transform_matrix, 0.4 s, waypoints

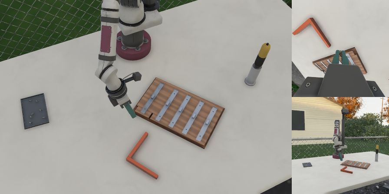R 381 -164 82, 17 25 -95, -98 1 -17, 7. Camera 942 -367 1071, -51 23 -83, 42 91 0
matrix: 0.031 -0.985 0.172 0.381 -0.967 0.014 0.253 -0.164 -0.252 -0.175 -0.952 0.082; gripper: 0.007

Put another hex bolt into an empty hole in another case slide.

matrix: 0.460 -0.888 0.019 0.401 -0.886 -0.457 0.076 -0.084 -0.058 -0.052 -0.997 0.060
